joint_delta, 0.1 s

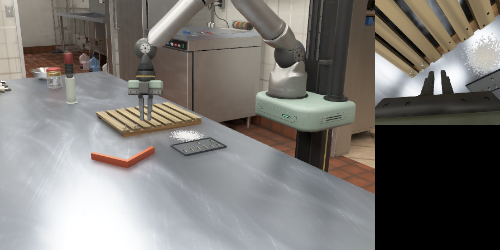R joints 3 42 -7 91 25 44 -83, 632 -29 63, 13 21 -97, -84 54 1, 14. Torso joints 447. Base. Camera 1164 1214 455, -46 -83 -30, -87 49 0

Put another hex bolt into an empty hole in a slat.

R437496450511483493623500 B500500500
